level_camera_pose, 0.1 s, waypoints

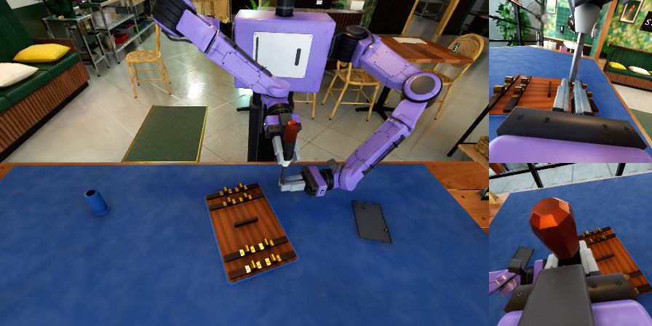R 130 406 467, 15 52 -84, -98 0 -17, 35. L 136 529 481, -99 0 -17, -17 0 99, 11. Base. Camera 634, 1 68 74, 100 -2 0
R532602367515552416402500483035 L534632370401500483483500599011 B500500500

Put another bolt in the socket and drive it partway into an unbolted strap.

R532601367515552416402500483026 L536635370401500483483500599010
